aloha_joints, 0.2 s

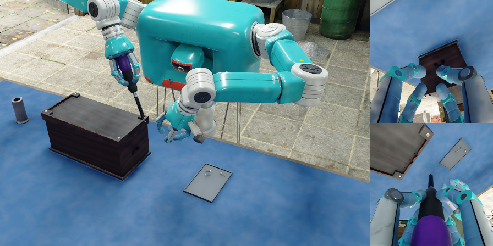R joints 118 55 -86 107 115 -56 -3, 445 -30 298, 19 45 -87, 16 86 48, 22, tips 0 -18 122, 18 0 122, 0 18 122, -17 0 122. L joints 83 53 -64 92 -68 76 69, 487 115 184, -10 -47 -88, 96 20 -21, 24, tips 0 19 123, 19 0 123, 0 -18 123, -19 0 123. Torso joints 357. Base. Camera 1286 546 837, -75 -36 -56, -43 90 0
[1.444, 0.924, -1.110, 1.604, -1.183, 1.329, 1.207, 0.19, 0.000, 0.019, 0.123, 0.019, 0.000, 0.123, 0.000, -0.018, 0.123, -0.019, 0.000, 0.123, 2.056, 0.954, -1.509, 1.860, 2.007, -0.973, -0.047, 0.18, 0.000, -0.018, 0.122, 0.018, 0.000, 0.122, 0.000, 0.018, 0.122, -0.017, 0.000, 0.122, 0.357, 0.000, 0.000, 0.000]

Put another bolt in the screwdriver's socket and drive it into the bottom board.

[1.415, 0.946, -1.092, 1.646, -1.234, 1.360, 0.899, 0.19, 0.000, 0.019, 0.123, 0.019, 0.000, 0.123, 0.000, -0.018, 0.123, -0.019, 0.000, 0.123, 2.145, 0.750, -1.554, 1.583, 2.137, -1.298, -0.153, 0.06, 0.000, 0.006, 0.107, -0.014, -0.006, 0.099, -0.001, -0.013, 0.100, 0.016, -0.006, 0.096, 0.356, 0.000, 0.000, 0.000]
